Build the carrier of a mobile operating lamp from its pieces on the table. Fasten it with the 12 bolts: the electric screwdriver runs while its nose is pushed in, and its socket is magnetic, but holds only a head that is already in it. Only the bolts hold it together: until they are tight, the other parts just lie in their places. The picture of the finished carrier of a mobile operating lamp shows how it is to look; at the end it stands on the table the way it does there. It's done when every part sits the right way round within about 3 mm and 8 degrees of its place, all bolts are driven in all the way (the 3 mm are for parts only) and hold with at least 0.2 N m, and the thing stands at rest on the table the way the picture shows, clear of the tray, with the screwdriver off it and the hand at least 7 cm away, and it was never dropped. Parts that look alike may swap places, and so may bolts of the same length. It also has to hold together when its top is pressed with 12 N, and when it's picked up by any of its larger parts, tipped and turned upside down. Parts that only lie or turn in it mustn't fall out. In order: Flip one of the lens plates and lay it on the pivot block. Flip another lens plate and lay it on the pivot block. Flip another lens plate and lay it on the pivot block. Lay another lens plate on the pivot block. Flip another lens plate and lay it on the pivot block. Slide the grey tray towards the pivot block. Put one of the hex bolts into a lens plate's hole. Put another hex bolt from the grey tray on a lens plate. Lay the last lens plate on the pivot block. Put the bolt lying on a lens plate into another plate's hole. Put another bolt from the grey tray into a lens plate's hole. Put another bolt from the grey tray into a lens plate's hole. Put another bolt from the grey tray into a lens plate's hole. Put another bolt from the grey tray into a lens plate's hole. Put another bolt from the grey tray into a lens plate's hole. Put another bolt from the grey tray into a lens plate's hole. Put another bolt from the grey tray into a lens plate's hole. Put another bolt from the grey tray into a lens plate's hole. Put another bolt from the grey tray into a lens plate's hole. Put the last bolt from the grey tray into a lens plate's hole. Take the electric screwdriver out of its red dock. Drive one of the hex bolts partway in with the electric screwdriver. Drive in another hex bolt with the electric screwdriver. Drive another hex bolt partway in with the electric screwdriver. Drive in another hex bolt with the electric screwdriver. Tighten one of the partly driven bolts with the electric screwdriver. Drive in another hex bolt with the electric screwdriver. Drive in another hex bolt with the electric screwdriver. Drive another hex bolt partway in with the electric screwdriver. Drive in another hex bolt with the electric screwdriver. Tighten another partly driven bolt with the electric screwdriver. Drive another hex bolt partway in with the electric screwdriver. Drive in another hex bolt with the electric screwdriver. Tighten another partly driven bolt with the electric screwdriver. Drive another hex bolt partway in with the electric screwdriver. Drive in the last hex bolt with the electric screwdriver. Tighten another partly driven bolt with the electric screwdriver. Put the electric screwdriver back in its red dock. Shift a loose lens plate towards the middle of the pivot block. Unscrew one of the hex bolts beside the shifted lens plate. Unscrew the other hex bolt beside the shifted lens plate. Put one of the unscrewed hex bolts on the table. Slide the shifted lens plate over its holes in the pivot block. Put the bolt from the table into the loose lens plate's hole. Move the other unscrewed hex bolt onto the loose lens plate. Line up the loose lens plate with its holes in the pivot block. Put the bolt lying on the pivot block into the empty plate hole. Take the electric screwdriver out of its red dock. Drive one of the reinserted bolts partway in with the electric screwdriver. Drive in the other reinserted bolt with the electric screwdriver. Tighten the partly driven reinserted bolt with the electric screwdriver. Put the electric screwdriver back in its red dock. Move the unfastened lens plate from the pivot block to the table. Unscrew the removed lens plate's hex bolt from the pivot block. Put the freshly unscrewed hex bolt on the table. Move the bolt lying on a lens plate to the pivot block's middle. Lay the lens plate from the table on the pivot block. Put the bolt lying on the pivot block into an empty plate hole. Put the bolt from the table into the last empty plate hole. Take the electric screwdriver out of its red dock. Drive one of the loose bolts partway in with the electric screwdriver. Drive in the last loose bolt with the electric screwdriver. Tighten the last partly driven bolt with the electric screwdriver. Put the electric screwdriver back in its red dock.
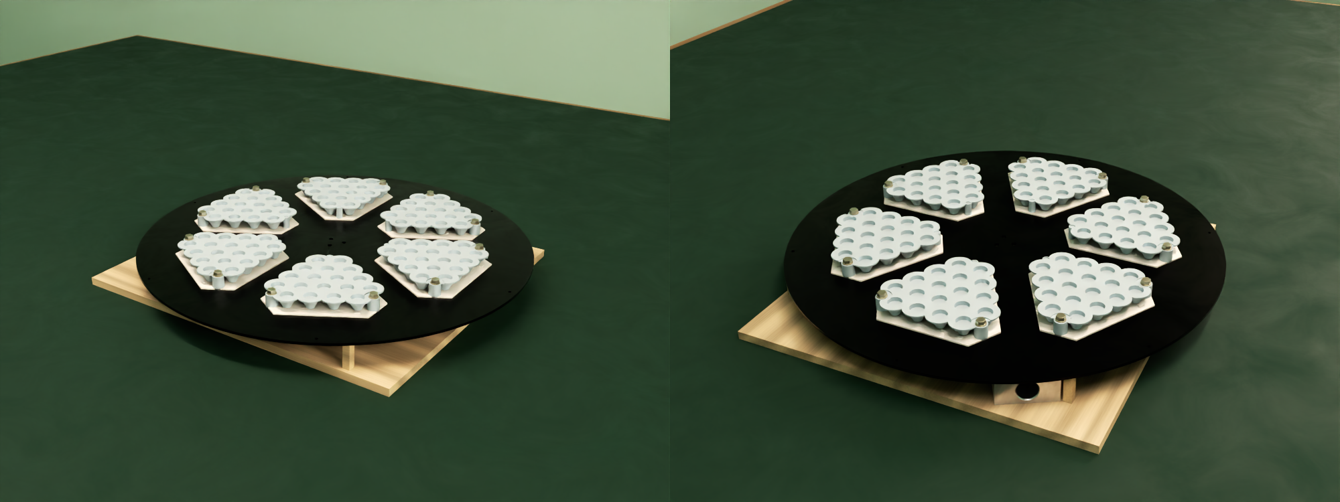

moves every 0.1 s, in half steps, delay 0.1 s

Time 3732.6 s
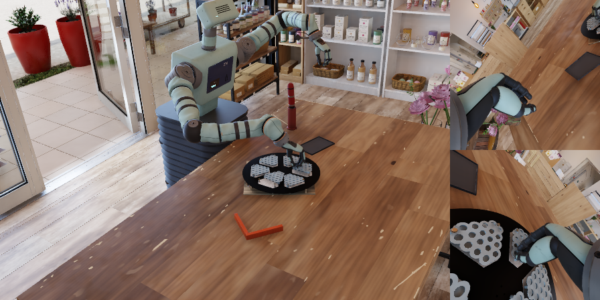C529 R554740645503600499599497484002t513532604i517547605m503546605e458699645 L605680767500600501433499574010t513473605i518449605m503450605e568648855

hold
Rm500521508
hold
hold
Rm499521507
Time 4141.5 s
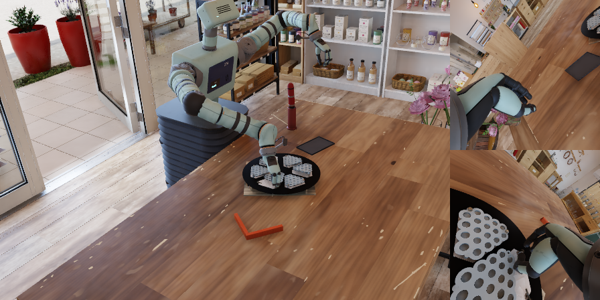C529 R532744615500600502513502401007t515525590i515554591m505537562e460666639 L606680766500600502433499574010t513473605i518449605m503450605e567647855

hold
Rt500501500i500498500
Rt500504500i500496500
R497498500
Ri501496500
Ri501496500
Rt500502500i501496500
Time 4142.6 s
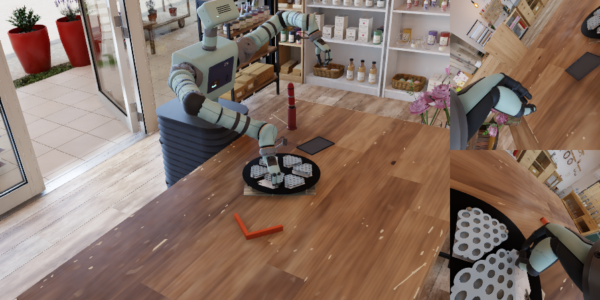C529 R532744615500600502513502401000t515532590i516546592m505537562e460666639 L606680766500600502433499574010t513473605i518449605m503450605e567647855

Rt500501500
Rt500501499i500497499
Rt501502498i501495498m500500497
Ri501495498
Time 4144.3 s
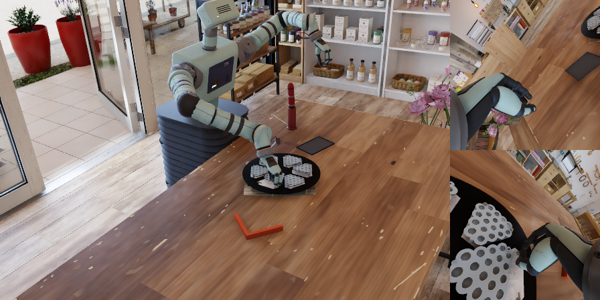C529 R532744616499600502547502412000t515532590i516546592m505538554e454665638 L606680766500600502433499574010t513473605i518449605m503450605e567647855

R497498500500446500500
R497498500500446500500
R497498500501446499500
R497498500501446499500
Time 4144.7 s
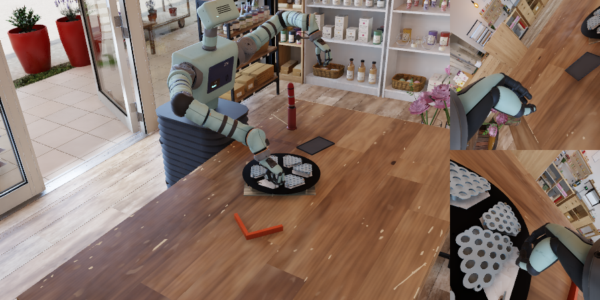C529 R531744616498600502579503439000t515532590i516546592m505538554e449665637 L606680766500600502433499574010t513473605i518449605m503450605e567647855

R496498499500448500500
R497498500500448500500
R497498500501448499500
R497498500501446499500
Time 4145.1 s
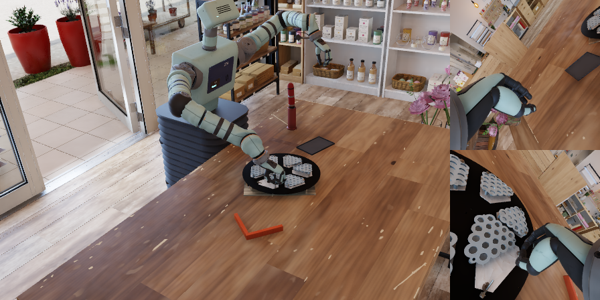C529 R531744616497600501597503474000t515532590i516546592m505538554e447667637 L606680766500600502433499574010t513473605i518449605m503450605e567647855

R497498500500446500500
R497500500500446500500
R499498501501446499500
R499498501501446499500t500503498
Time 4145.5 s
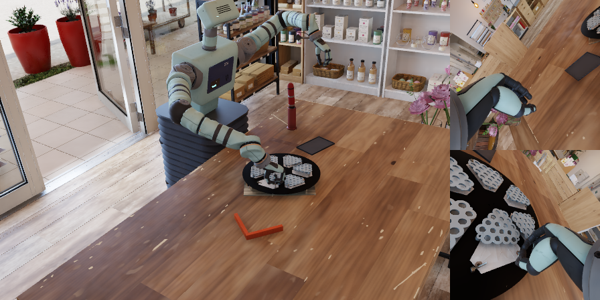C529 R530744615497600500599503515000t515532590i516546592m505538554e448675637 L606680766500600502433499574010t513473605i518449605m503450605e567647855

R499500501501448499500
R499498501500448500500
R499498501500456500500t500504498
R499498501500470500500
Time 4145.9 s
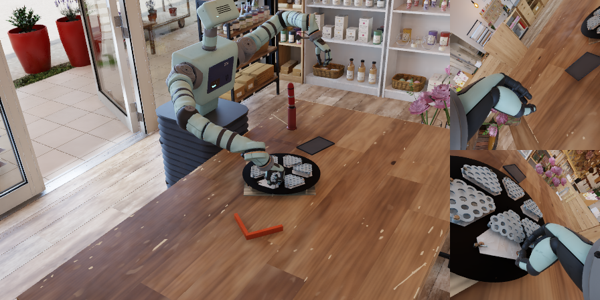C529 R530744615498600499586502551000t515531590i516546591m505538554e455681639 L606680766500600502433499574010t513473605i518449605m503450605e567647855

R499498501500484500500
R497498500
hold
hold
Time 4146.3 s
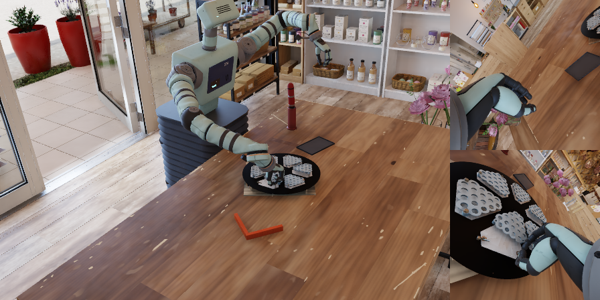C529 R530744615498600499582502557000t515532590i516546591m505538554e457682640 L605680766500600502433499574010t513473605i518449605m503450605e567647855

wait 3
Rt500503499i500497499
Rt500501499i500499499
Rt500499500i500501500
hold
Rt500497500i500502500
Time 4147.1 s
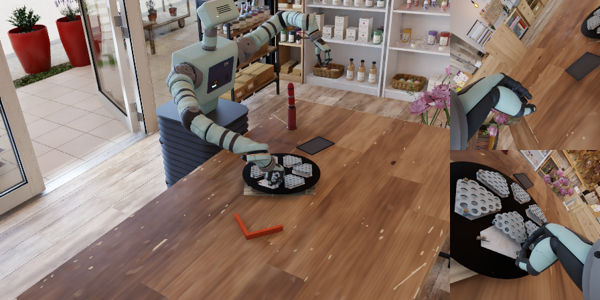C529 R530744615498600499582502557000t515531590i516546591m505538554e457682640 L606680766500600502433499574010t513473605i518449605m503450605e567647855

Rt500497500i500503500
Rt500494500i499507500m500500501
Rt500496500m500499504
Rm500499506
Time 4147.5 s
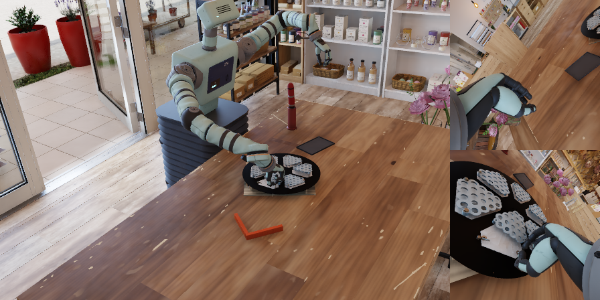C529 R530744615498600499582502557005t515527590i516551591m505538554e457682640 L605680766500600502433499574010t513473605i518449605m503450605e567647855

Rm500499506
Rm500500504
Rm500500503
hold
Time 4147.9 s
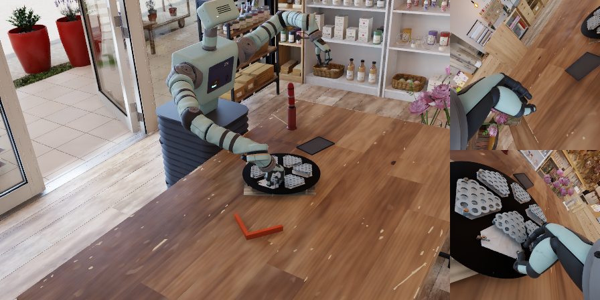C529 R530744615498600499582502557007t515525590i515554591m505537562e457682640 L606680766500600502433499574010t513473605i518449605m503450605e567647855

hold
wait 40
R499496501500506500500
R499496501500522500500
R497498500500544500500
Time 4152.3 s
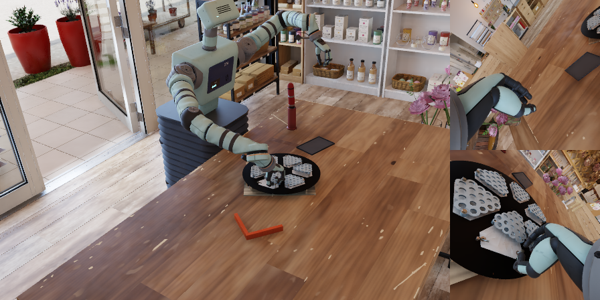C529 R530744615498600499587502550007t515525590i515554591m505536562e455681639 L606680766500600502433499574010t513473605i518449605m503450605e567647855

R496496499500564500500
R497496500500574500500
R497496503499578499500
R496496501499578499500
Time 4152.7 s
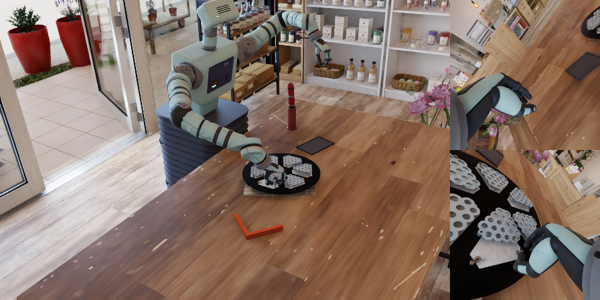C529 R530744615497600500600503498007t515525590i515554591m505536562e446674637 L605680766500600502433499574010t513473605i518449605m503450605e567647855

R499496501500576500500
R499496501500576500500
R499496501500576500500
R499494501499578499500
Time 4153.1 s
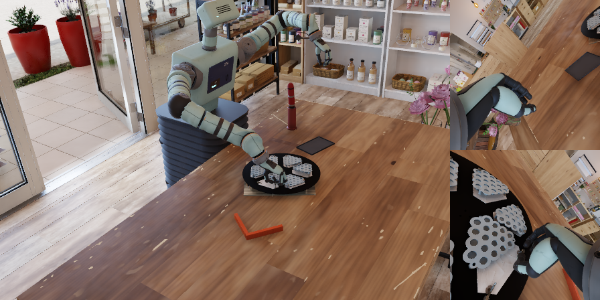C529 R531744616498600503583503444007t515525590i515554591m505536562e448666637 L606680766500600502433499574010t513473605i518449605m503450605e567647855

R500494500499580499500
R500494500497582500500e544504505
R499496501499580501500
R497496500499574501500
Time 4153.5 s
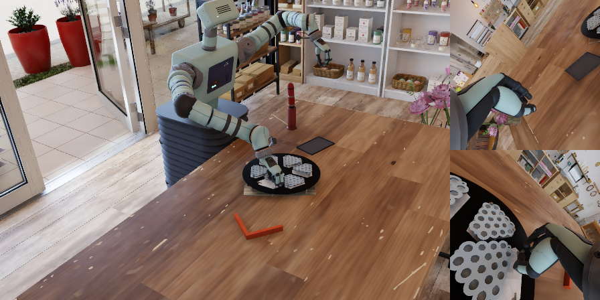C529 R532744616501600503535503406007t515525590i515554591m505536562e455667638 L605680766500600502433499574010t513473605i518449605m503450605e567647855

R499496501499558501500
R499496501499540501500
hold
R497496500500504503500
